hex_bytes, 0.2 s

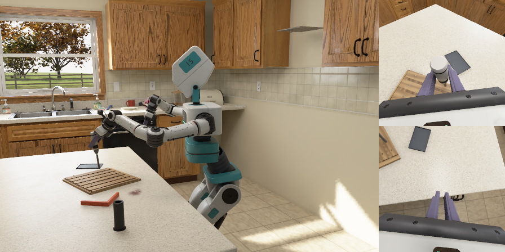R -338 425 2271, -41 91 -5, -12 0 99, 14. L -564 416 1915, -61 70 37, 36 -17 92, 32. Base. Camera 594, 0 16 99, 100 1 0

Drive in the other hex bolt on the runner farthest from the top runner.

800800800800800800E3D93862C83D8DA80D828FFF800800800
